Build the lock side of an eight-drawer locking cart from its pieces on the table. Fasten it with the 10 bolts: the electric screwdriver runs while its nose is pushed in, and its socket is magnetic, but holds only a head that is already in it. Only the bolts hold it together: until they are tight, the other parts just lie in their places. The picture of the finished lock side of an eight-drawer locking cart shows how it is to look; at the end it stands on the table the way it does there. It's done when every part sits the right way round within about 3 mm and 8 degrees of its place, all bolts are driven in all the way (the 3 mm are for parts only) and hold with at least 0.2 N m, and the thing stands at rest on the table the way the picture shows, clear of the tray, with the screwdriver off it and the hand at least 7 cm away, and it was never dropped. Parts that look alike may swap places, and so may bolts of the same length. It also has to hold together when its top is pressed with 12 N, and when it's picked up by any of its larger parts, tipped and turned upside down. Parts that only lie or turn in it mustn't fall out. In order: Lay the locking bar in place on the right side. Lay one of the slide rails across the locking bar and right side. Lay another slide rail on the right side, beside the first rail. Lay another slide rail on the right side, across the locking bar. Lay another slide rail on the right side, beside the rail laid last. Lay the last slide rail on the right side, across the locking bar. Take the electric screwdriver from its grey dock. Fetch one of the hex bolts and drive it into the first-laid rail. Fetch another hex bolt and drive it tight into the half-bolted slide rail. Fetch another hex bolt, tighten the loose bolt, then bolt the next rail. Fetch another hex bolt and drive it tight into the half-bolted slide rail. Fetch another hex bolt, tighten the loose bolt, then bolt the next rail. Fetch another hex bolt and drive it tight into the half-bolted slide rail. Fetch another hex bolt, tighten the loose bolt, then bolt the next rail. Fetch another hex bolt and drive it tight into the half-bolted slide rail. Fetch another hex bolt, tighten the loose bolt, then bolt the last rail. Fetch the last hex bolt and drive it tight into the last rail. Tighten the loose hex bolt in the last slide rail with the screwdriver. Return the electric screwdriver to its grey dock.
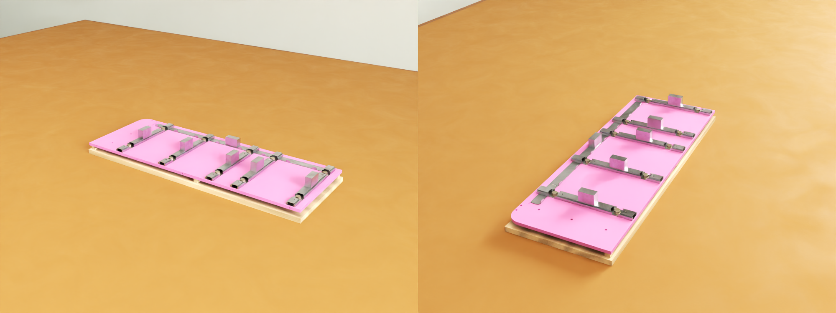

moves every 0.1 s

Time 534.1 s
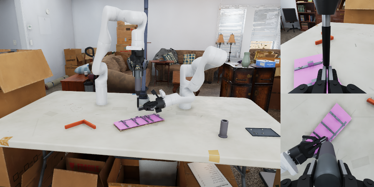C516 R497559555500600501406500535037e451468619 L498613556404524489489499599002e597529526

R500500500500488500500
R500500500501491500500
hold
hold
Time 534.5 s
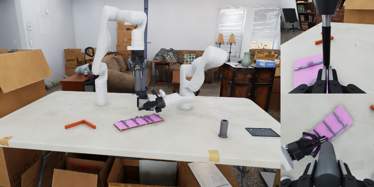C516 R496559555500600501402500521037e451468618 L498613556404524489489499599002e597529526

hold
L500499500500500501500
R500501500500500500500
hold
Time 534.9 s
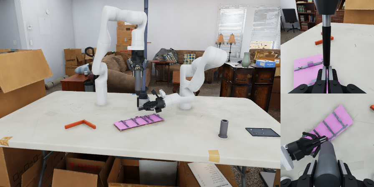C516 R497559556500600501402500521037e451468619 L498613556404524489489499599002e597530526

hold
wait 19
R500500501
hold
R499500502
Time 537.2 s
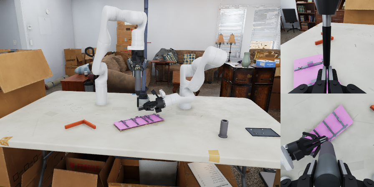C516 R496559556500600501402500521037e451468619 L498613556404524489489499599002e597529526

hold
R499501501500505500500
R501500499500511500500
R501500499500515500500
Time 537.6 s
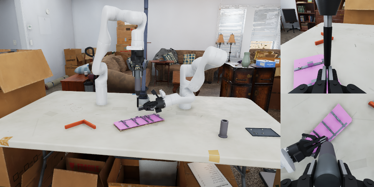C516 R496559556500600500405500531037e451468620 L498612556403523489489499599002e597530526

R501500499501516500500
R500499500500512500500
hold
hold
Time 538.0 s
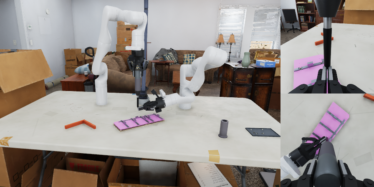C516 R497560556500600501410499543037e452468620 L498613556403524489489499599001e597530526

hold
R500499500
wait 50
L500500500500500500514
L500500500500500500504
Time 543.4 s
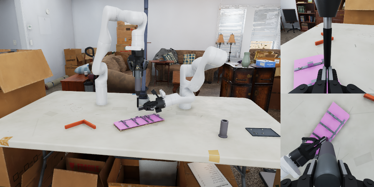C516 R497560556500600501410500543037e452468620 L498613556403524489489499599008e597530526

hold
hold
hold
hold
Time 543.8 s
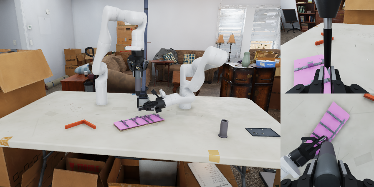C516 R497560556500600501410500543037e452468619 L498613556403524489489499599010e597530526

L502500500
L507499501
L515497500498501499500
L525493497495501498500
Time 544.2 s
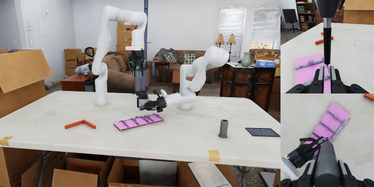C516 R497560556500600501410500543037e452468619 L501612556403524489489500599010e600528527

R500498500 L533489493491502496500
R500497500 L539486488486505493500
R500495501 L541484482481507490500
R501495502 L539484477478508488500
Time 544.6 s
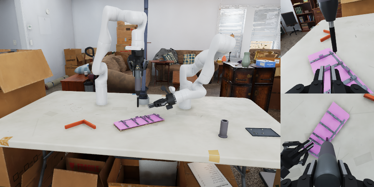C516 R496559556500600501410500543037e452468620 L516607551405530489495520598010e611510538

R503498504 L535484475477510487500
R505504506500499500500 L535484473477511487500
R506509509 L535484473477511487500
R508513509500498500500 L535485474477512488500
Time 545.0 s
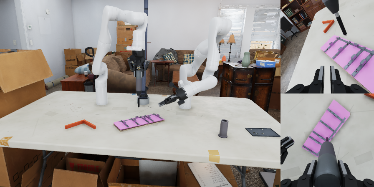C516 R498561558500600501410499543037e452468620 L531600541410543490514550585010e611488557

R509515510 L534485474478513488500
R507517510500499500500 L535485474478514487500
R505516509500499500500 L534485476479515487500
R505514507 L535488478479515488500
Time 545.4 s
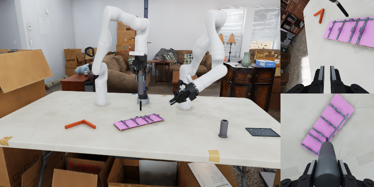C516 R501568562500600501409500541037e453468621 L545594531417555491539569561010e608478569

R505514506500499500500 L535491479480516488500
R503513505 L536494481480517488500e503494511
R502511504500499500500 L537495482481517488500
R501508503 L538497484481518488500
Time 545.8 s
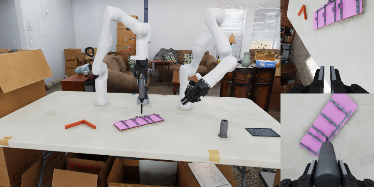C516 R503574564500600501408500540037e454469621 L561591523425566492562573528010e609475574

R501507502 L537498486482519488500
R500506501 L538501487483519489500
R500506501 L539503489484519489500
R500504500 L540505490484520489500
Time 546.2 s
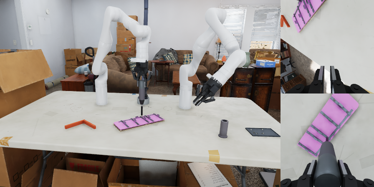C516 R503577565500600501408500539037e455469621 L575591518433574493575566495010e611475575

R500502500 L539505491485521488500
L540506493486521488500
R500499500 L540507495486521489500e511503501
L541510496487522489500
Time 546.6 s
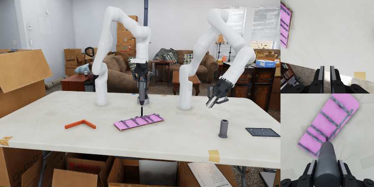C516 R503578565500600501408500539037e455469621 L592593515444583494577549459010e615477575

L541511497488523489500
L540512498488523489500
L541512499489523489500
L541513500490524489500
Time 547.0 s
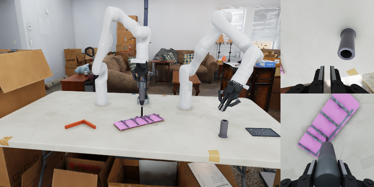C516 R503578565500600501408500539037e455469621 L611599513457590495561525425010e620479574

L541515501491524489500
L541516502491524489500e514507500
L542516501492524489500
L543515501493525489500
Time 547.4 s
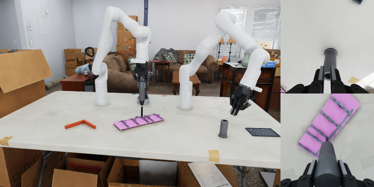C516 R503578565500600501408500539037e455469621 L629605514469595496532507406010e626482573

L542515500494525489500
L542516501495525489500
L540516501496526490500
L541515501497526490500
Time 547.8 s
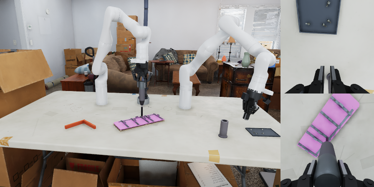C516 R503578565500600501408500539037e455469621 L647612514482598498495497400010e632486571

L542515502498525490500
L542516502498525490500e516512498
L538518502499523491500
L531520501499519493500
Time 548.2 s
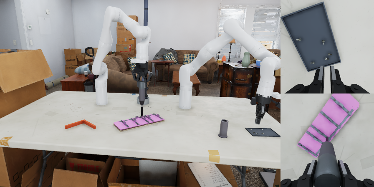C516 R503578565500600501408500539037e455469621 L664618514495600499460497409010e639492570

L520520500500513495500
L511518502500506497500
L502512500500502498500
L500505500
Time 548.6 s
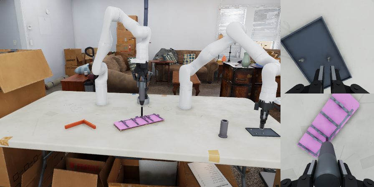C516 R503578565500600501408500539037e455469621 L670625514499600500449500414010e641496568

L499501499
L500500500
hold
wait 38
L500501500
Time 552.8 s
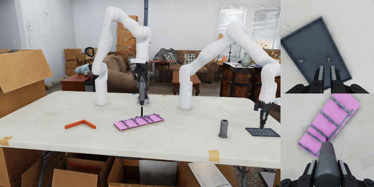C516 R503578565500600501408500539037e455469621 L670626514500600500449500414010e641496568

R500500500 L500505500
R500501500 L499509499
R500502500 L498513499
R500502500 L499513499
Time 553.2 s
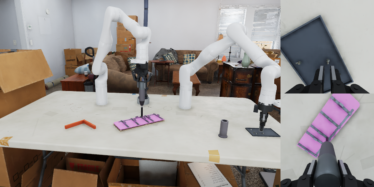C516 R503579565500600501408500539037e456469620 L669629514500600500449500414010e642497566

L500511500
R500500500 L500507500
R500499499 L500504499
hold
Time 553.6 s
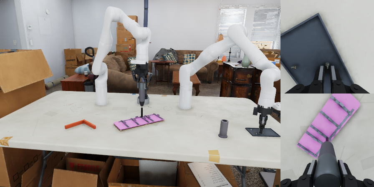C516 R503580565500600501408500539037e456469620 L669632514500600500449500414010e642499565

hold
hold
hold
hold
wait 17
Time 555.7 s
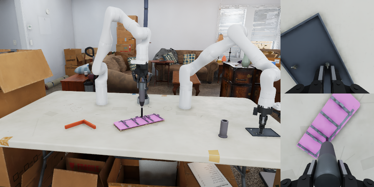C516 R503580565500600501408500539037e456469620 L669632514500600500449500414010e642499565

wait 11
L500501500500500500495
R500499500 L500501500500500500495
L500501500500500500495
hold
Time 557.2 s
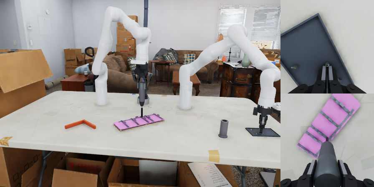C516 R503580565500600501408500539037e456469620 L669632514500600500449500414002e642499565

hold
R500499500
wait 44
R500499500
R500500500
hold
R500501500
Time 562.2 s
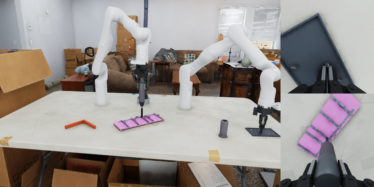C516 R503580565500600501408500539037e456469620 L669632514500600500449500414002e642499565

hold
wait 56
R500501500 L500498500
R500503500 L500493500
R500504500 L496483501500502501500
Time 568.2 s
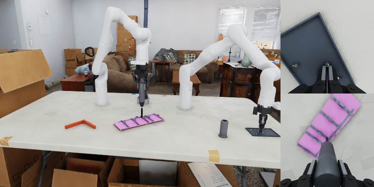C516 R503581565500600501408500539037e456469620 L669631514500600500448500414002e642499565

R500505500 L490474502500506502500
L480474506501513503500
L469480510501519505500
L461488513502523507500e501490515
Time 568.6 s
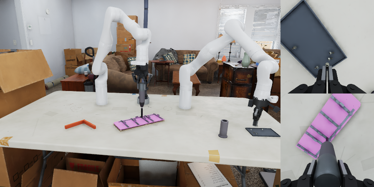C516 R503581564500600501408499539037e456470620 L661622516496600501435498424002e639492571

L458494514501525508500
L455498514501526509500
L454497515500526510500
L453496514499526510500
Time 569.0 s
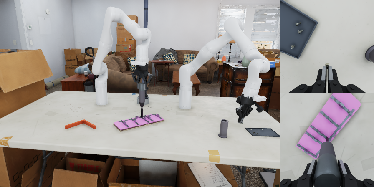C516 R503581564500600501408499539037e456470620 L643620522485599506412490453002e640490575

L454496516498526510500
R500501501 L453497516498526510500
R500499501 L454497516497525510500
R500498500 L455497515497525511500
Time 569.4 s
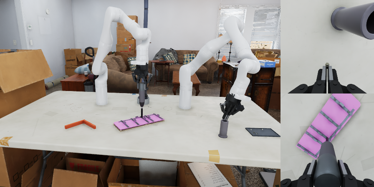C516 R503581565500600500408500539037e456470620 L623619529475596510404476489002e641488579

R500499500 L457497514496525511500e513507505
L456498514495525512500
L455498515494524512500
L455498515494524512500
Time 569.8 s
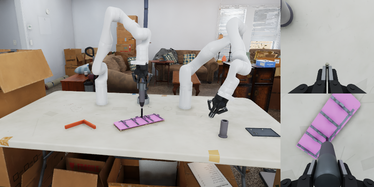C516 R503581565500600501408500539037e456469620 L604617535465592515411462526002e646491580

L456500516493523512500
L455501516493523513500
L455501516492523513500
L455501516491523513500
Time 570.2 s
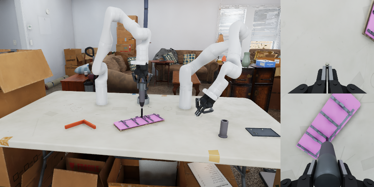C516 R503581565500600500408500539037e456469620 L583618542454586520437452561002e650496578

L455501516490522513500
L455501515490522514500
L455502515490521514500e515530484
L455502515489521514500
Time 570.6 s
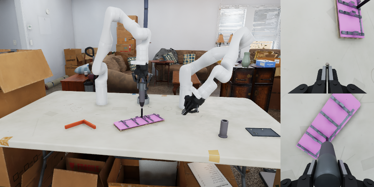C516 R503581565500600500408500539037e456469620 L564618549445580524470454583002e656506573

L455501516488520514500
L456500516487520514500
L457501516487519514500
L456502516487519515500
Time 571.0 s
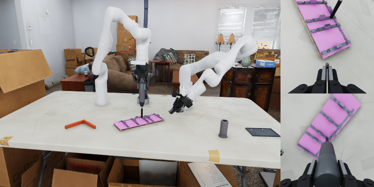C516 R503581565500600500408500539037e456469620 L546618556437572528504467594002e658518564

L455501517486518515500
L456501517486517515500
L457502517486516514500
L462506514488513512500
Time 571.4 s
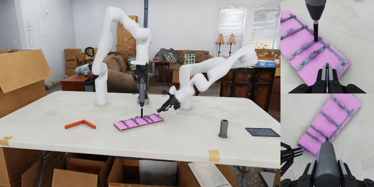C516 R503581565500600500408500539037e456469620 L529619563431565531530487595002e654532552

L467509513491510509500
L476513509494505506500
L482516507497502503500
L489515503
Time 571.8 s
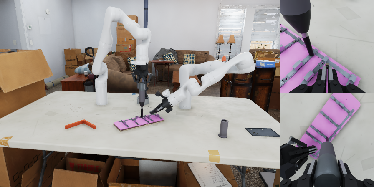C516 R503581565500600500408500539037e456469620 L518624567428561532540500592002e647540542

R500500500 L494512501
L498509500
L500508500
hold
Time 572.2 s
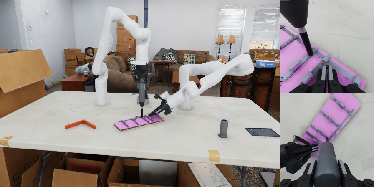C516 R503581565500600500408500539037e456469620 L516628568427561532540500592002e644543540

L501503500
hold
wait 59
R500499500
R500495500
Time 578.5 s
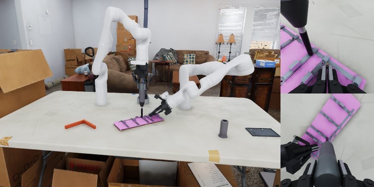C516 R503581565500600500408500539037e456469620 L516628568427561532540500592002e644543540

R501488500
R501477500
R501468499
R500460500 L501501500
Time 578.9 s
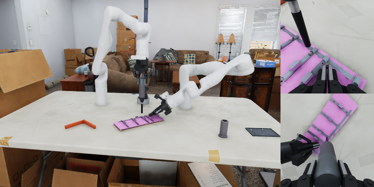C516 R503571565500600501408499539037e454468621 L516628568427561532540500592002e644543540

R503455501 L501499500
R510457505 L501496500501500500500
R518468510 L501491500502500503500
R525485514 L500487499503500507500
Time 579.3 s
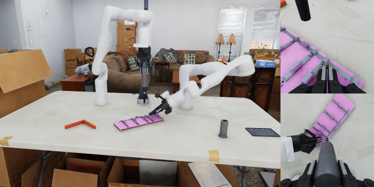C516 R508556567500600500408500539037e453467624 L517625568426558533540499592002e646544541

R526500515 L498483500505500512500
R519507511 L498481501507500516500
R511504506 L498480501508500518500
L499481500508500517500
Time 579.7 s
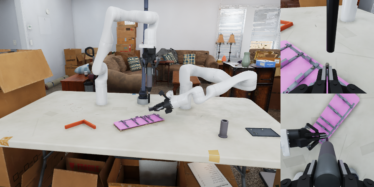C516 R515558571500600500408500539037e457469624 L516617568415537537540499592002e659568549

R501500501 L499484500507500514500
L499489499504500509500
L499494500503500506500
hold
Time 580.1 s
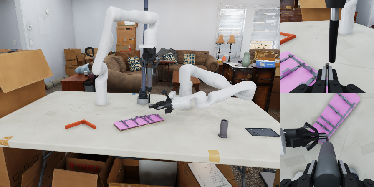C516 R515558571500600501408500539037e457469624 L516613568411524539540498592002e663584555

L500499500
hold
hold
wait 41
R500499499500499500500
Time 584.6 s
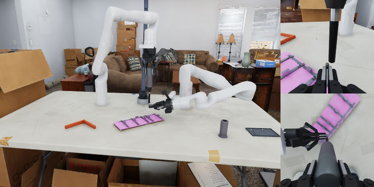C516 R515558571500600501408500539037e457469624 L516613568411524539540498592002e663585556

R500500496500497500500
R499501495500496500500
R499501496500495500500
R500501498500496500500
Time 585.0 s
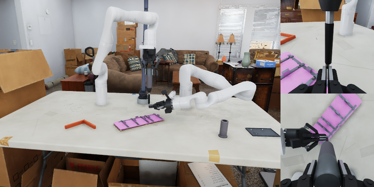C516 R515559570500600501406500534037e457469623 L516613568411524539540498592002e663585556

R500502500
R499501500500497500500
R499500501500493500500
R499499500500490500500 L500499500
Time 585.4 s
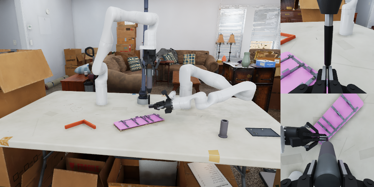C516 R515559570500600500405500530037e457469623 L516613568411524539540498592002e663585556

R500499500501489500500
R500499500501488500500e502501500
R500500500500488500500
R500499501500491500500
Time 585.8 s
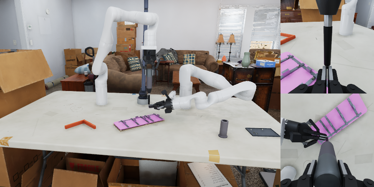C516 R515560570500600500401500512037e457469623 L516613568411524539540498592002e663585556

hold
hold
hold
hold
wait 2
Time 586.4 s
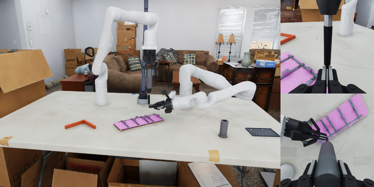C516 R514559570500600500400500508037e457469622 L516613568411524539540498592002e663585556

hold
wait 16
R500499500500504500500
R500499500500511500500
R501499500500516500500
